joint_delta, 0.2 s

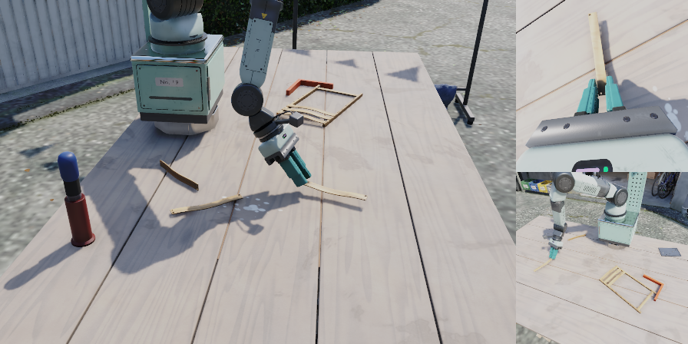R joints 35 61 -20 117 -50 -46 -150, 370 -371 39, 58 -12 -80, -29 -95 -6, 18. Camera 402 -1425 634, -11 87 -48, 99 13 0

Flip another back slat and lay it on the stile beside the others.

R536442532515345541641495
